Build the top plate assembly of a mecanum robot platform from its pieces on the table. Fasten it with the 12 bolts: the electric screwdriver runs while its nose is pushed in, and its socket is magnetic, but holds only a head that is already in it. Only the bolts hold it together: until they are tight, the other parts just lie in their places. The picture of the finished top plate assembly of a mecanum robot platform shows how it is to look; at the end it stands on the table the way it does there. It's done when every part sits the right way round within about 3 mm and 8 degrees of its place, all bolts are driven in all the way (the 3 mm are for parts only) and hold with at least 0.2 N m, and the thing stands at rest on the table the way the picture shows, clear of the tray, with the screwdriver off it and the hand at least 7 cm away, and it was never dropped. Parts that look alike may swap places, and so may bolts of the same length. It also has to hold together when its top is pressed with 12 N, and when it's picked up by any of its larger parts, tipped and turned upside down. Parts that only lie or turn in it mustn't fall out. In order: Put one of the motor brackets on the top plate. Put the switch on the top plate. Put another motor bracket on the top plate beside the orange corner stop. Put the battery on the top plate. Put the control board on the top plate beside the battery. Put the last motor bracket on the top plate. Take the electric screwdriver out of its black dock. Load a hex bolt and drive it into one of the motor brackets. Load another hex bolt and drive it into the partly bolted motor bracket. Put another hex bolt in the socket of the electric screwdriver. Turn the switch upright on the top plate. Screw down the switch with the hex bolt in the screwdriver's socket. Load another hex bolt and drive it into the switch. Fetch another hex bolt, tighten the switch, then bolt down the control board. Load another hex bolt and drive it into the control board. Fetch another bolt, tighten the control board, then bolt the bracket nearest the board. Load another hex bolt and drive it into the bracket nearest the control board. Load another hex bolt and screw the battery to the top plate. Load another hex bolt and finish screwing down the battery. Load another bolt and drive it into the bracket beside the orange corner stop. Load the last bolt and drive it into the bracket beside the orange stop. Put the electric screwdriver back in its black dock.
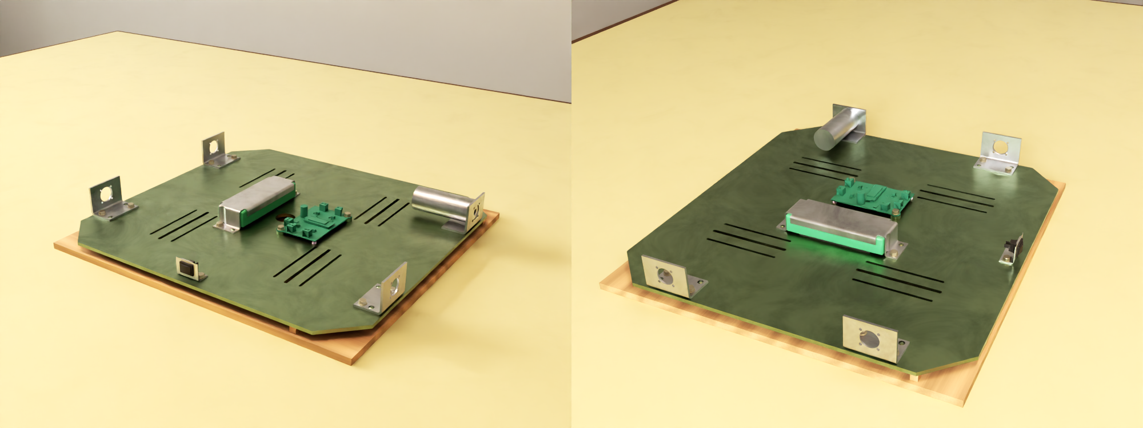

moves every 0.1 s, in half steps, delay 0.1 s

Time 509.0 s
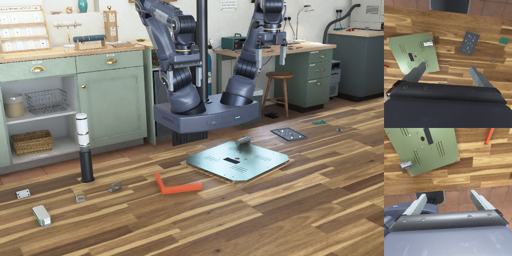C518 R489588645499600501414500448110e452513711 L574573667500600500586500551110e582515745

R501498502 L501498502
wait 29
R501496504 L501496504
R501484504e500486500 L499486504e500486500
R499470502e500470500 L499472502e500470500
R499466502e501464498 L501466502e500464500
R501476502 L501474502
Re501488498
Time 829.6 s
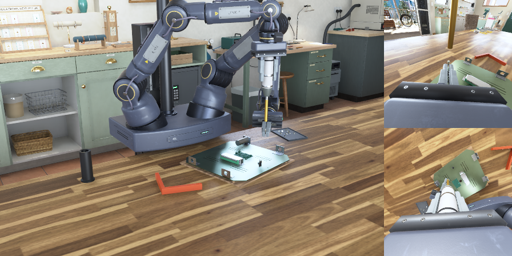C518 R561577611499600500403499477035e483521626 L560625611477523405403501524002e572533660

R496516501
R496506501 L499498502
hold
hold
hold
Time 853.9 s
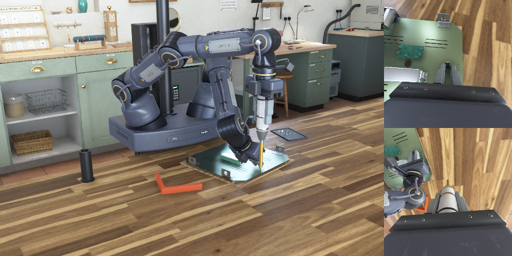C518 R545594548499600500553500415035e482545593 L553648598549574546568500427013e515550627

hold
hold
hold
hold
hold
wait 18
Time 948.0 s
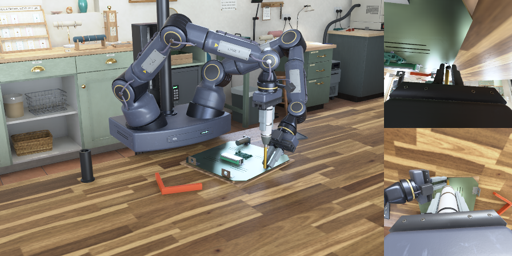C518 R557613592499600500432500426035e483532606 L559648593446567450568500427017e597553679

hold
hold
hold
hold
hold
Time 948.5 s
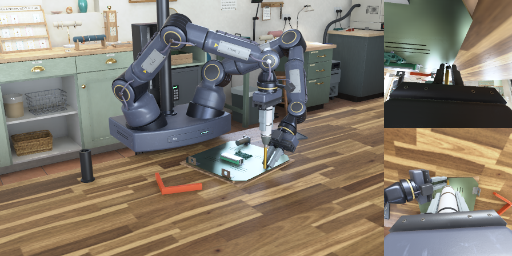C518 R557613592500600500432500426035e483532606 L559648593446567450568500427017e597553679

hold
hold
hold
hold
hold
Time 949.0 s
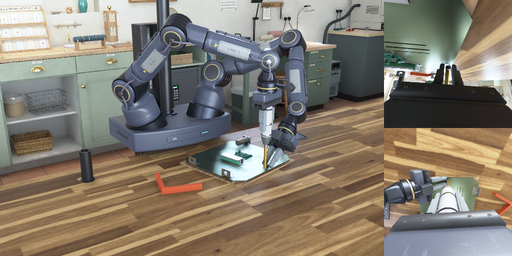C518 R557613592500600500432500426035e483532606 L559648593446567450568500427017e596553679

hold
hold
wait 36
L498498501500500500507
hold
hold
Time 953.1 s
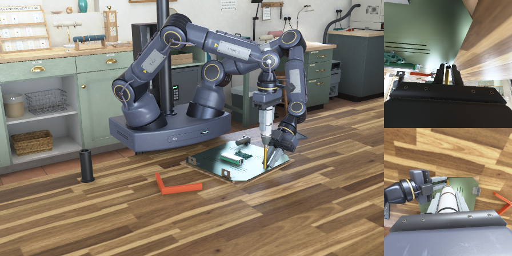C518 R557613592500600500432500426035e483532606 L559648593446567450568500427017e596553679

hold
hold
R496500501 L503494505
R496494501 L509484512
R496488501 L524472527504496499500
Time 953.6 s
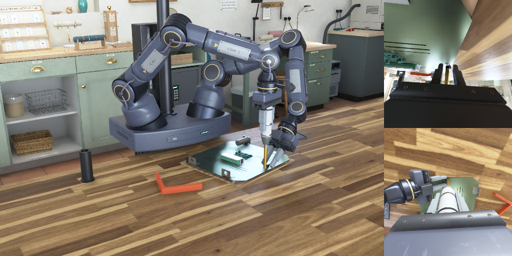C518 R557613592500600500432500426035e483532606 L559647594446567450568500427024e597553679

R496480501 L538464548509490496500
R496468501 L548462570515482494500
R496462501 L551468582521478492500
R498458501 L548476589525476491500
R498448501 L546482595525474491500
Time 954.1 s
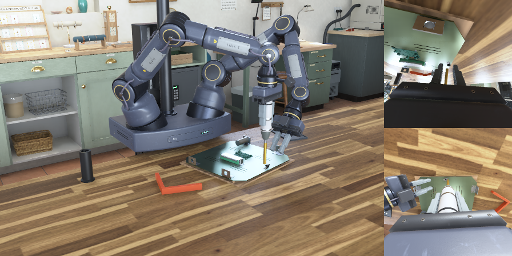C518 R557608592499600500432500426035e482530607 L571639608455575451577504436024e591538690

R497440503 L545486598525476491500
R495436503e493492504 L545486600525476491500
R495436505 L543490598523478492500
R495434505 L543496600525478491500
R498438509 L541500601525476491500
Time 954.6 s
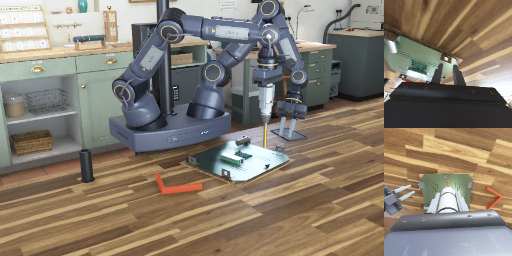C518 R556593593499600500432500426035e480527609 L584635635472588461590509457024e578522701

R496440507 L542500605525476491500
R495448505 L542502603523478492500
R497454503 L544504602524478489500
R496464501 L542510603524476489500
R496470501 L543514607526474489500
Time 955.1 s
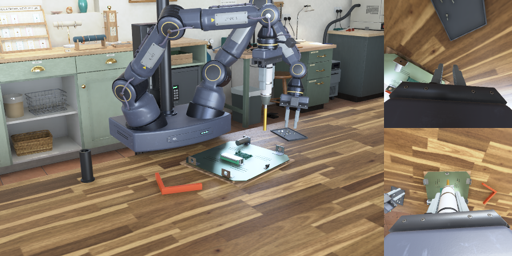C518 R556578594499600500432500426035e480525612 L596636663487596476598509481024e569516707

R496478501 L539520599525474491500
R498484501 L534528590525476491500
L527538569521480492500e525514471
R496496501 L515546542515486494500
L508542521509494496500
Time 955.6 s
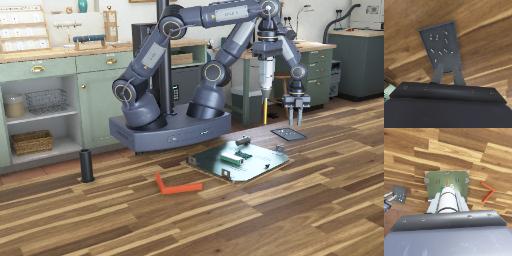C518 R556573594499600500432500426035e481525613 L606643688498600496600502505024e571517705

L500530508
L497516503
hold
hold
hold
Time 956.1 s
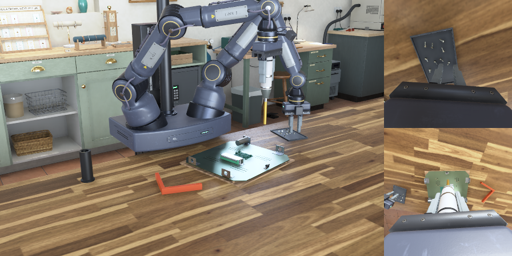C518 R556573594499600500432500426035e480525613 L607650691500600500600500508024e576520701

hold
hold
hold
hold
hold
hold
L498498501500498500500
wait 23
L498498501500500500485
hold
hold
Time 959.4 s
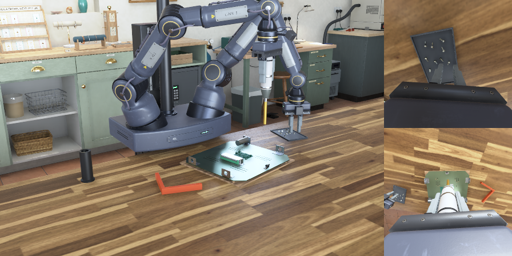C518 R556573594499600500432500426035e480525613 L608650690499600500600501508024e576520701

hold
hold
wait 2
L498504501500504500500
L498510499500508500500
R498496501 L498510499
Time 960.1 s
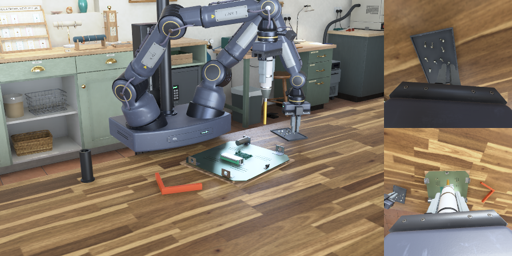C518 R556573594499600500432500426035e480525613 L608651690499600500600501507008e576521701

L498508501499502498500
L498506501
L498504501
hold
hold
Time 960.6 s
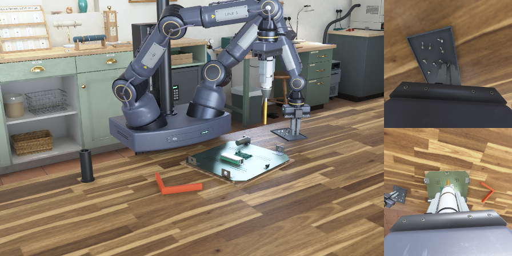C518 R556573594499600500432500426035e481525613 L608653690500600500600500504008e578522700

L498500501500500500492
hold
hold
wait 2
L496500501
L496500501
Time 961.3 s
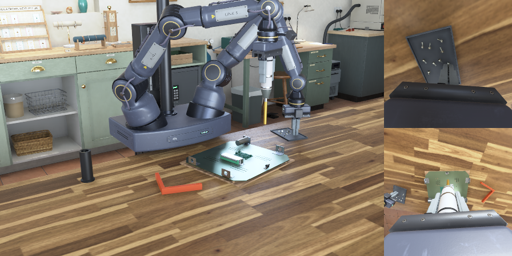C518 R556573594499600500432500426035e481525613 L608653690500600500600500504002e578522700

hold
hold
hold
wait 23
L496494501
L496480501
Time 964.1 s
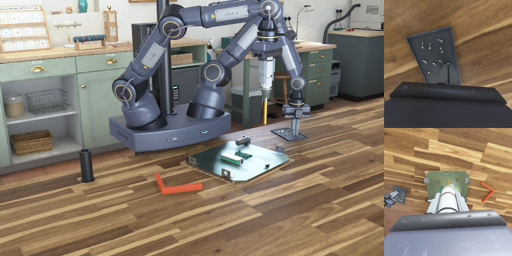C518 R556573594499600500432500426035e481525613 L608653690500600500600500504002e578522700

L496466499503496503500
L492454492508488508500
L485452483512480515500
L478460479515476519500
L476470473518476520500
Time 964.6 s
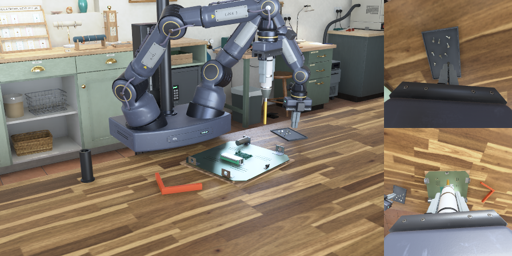C518 R556573594499600500432500426035e481525613 L605643688491599506598508516002e573518699

L474476465518476520500
L471480460518474522500
L468484459516474523500
L468486457516474521500
L467488453518474520500
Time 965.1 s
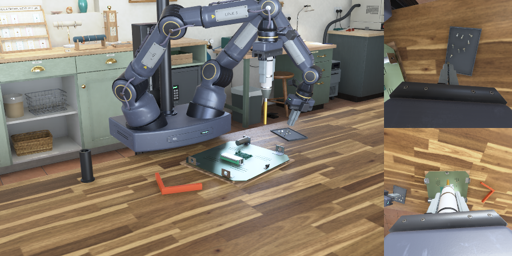C518 R556573594499600500432500426035e481525613 L598638677468593518588522541002e574520690

L467490453518476520500
L466488451516474521500
L466486451516474521500
L464488452516474521500
L464490450516474521500
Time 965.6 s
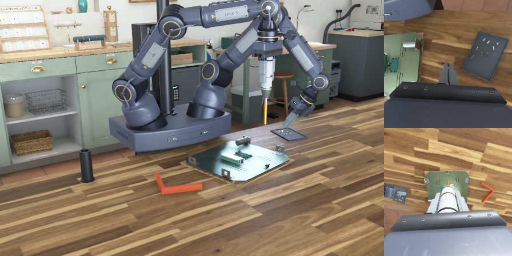C518 R556573594499600500432500426035e480525613 L590635664447581522570528565002e577526679

L465490447516474521500
L467490447516474521500
L469490446518474520500
L467490445518474522500
L465490447516476521500
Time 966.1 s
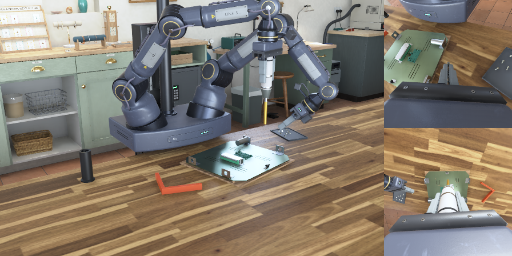C518 R556573594499600500432500426035e480525613 L581632649427565519546527585002e581534669

L466490449516474521500
L465490447516474521500
L467490445516474521500
L469488444518474520500
L469488444518474520500
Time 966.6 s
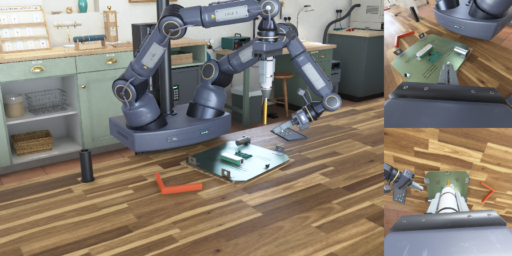C518 R556573594499600500432500426035e480525613 L572630634412547508519518596002e583543663

L469488446515474519500
R498496507 L469488446516474521500
R498498515 L472488448516474521500
R502498532 L472488449515476519500
R510498555 L476488455512480513500
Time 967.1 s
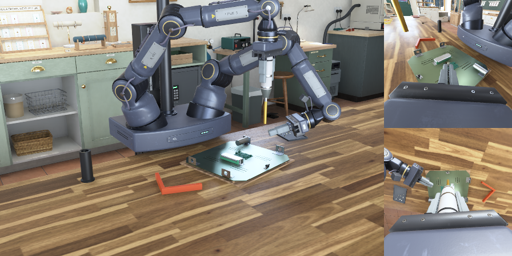C518 R557573596499600500432500426035e480525613 L565627618405529492493503600002e584549658

R514502567 L480488462508486508500
R513514565 L484492471503492505500
R508524547 L487496483501498502500
R502532522 L492496494
R497530505
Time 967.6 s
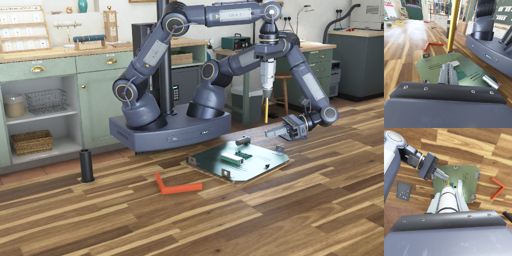C518 R561578611499600500432499426035e482523619 L561625610404523486485497599002e583551656

R496520499 L498498501
R496508501
L498498501
hold
hold
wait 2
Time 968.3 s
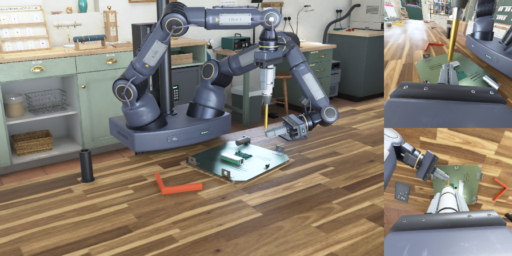C518 R560583611499600500432500426035e482523618 L561625610404523486485497599002e583550656

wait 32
R498500499
R498502499
R498502499
R498502499
R498502501
R498500501
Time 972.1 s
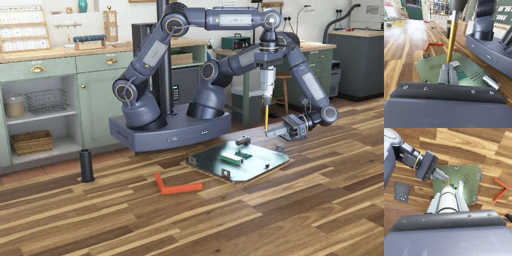C518 R561584611499600500432500426035e482524617 L561625610404523486485497599002e583550656

R498500501
hold
R496500501500490500500
R496498501500474500500
R496498501500464500500
